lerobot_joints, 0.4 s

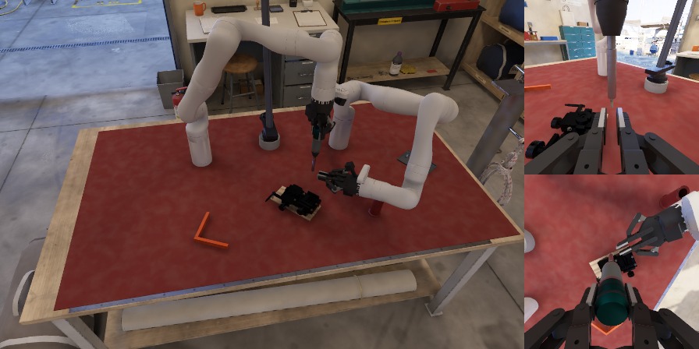R joints 41 32 -28 60 14 90 45, 360 101 341, 0 1 -100, 94 34 0, 34. L joints -22 70 -30 87 -29 87 143, 391 139 141, -63 -76 -15, -77 64 0, 12. Camera 1264 -256 1093, -69 12 -71, 17 98 0
{"right_j1.pos": 41.0, "right_j2.pos": 32.3, "right_j3.pos": -27.6, "right_j4.pos": 59.9, "right_j5.pos": 14.0, "right_j6.pos": 90.4, "right_j7.pos": 45.4, "right_grip.pos": 39, "left_j1.pos": -21.9, "left_j2.pos": 70.0, "left_j3.pos": -29.7, "left_j4.pos": 86.6, "left_j5.pos": -29.1, "left_j6.pos": 87.4, "left_j7.pos": 142.8, "left_grip.pos": 14}

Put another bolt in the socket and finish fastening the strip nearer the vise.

{"right_j1.pos": 35.5, "right_j2.pos": 30.4, "right_j3.pos": -27.7, "right_j4.pos": 71.4, "right_j5.pos": 13.4, "right_j6.pos": 81.0, "right_j7.pos": 48.1, "right_grip.pos": 0, "left_j1.pos": -27.5, "left_j2.pos": 61.8, "left_j3.pos": -23.7, "left_j4.pos": 88.7, "left_j5.pos": -22.4, "left_j6.pos": 88.9, "left_j7.pos": 141.1, "left_grip.pos": 14}
